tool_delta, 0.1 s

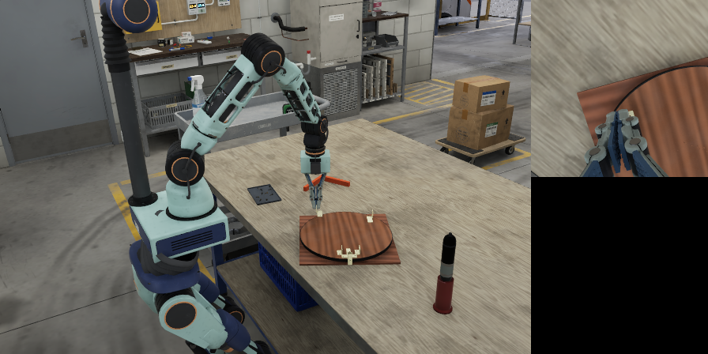R 123 799 1524, 0 100 0, 100 0 -7, 0. Base. Camera 1635, -3 41 91, 100 6 0

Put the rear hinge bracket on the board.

R496492514 B500500500
